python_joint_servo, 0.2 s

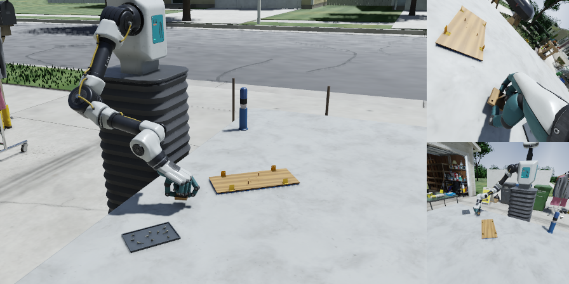R joints -8 39 89 52 -44 -22, 399 -435 25, 3 1 -100, 97 25 3, 21, tips 16 22 106, 17 72 107, 6 44 65, -10 40 58, -21 40 52. Torso joints 430. Base. Camera 1028 -1511 692, -40 84 -35, 91 42 -1
arm.servo_j([-0.137, 0.682, 1.550, 0.913, -0.774, -0.381])
arm.gripper.move(0.021)
arm.move_thumb(0.016, 0.022, 0.106)
arm.move_index(0.017, 0.072, 0.107)
arm.move_middle(0.006, 0.044, 0.065)
arm.move_ring(-0.010, 0.040, 0.058)
arm.move_little(-0.021, 0.040, 0.052)
torso.move(0.430)
base.move(0.000, 0.000, 0.000)

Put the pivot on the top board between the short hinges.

arm.servo_j([-0.162, 0.724, 1.609, 0.914, -0.786, -0.322])
arm.gripper.move(0.006)
arm.move_thumb(0.017, 0.030, 0.104)
arm.move_index(0.018, 0.065, 0.104)
arm.move_middle(0.006, 0.045, 0.063)
arm.move_ring(-0.011, 0.041, 0.056)
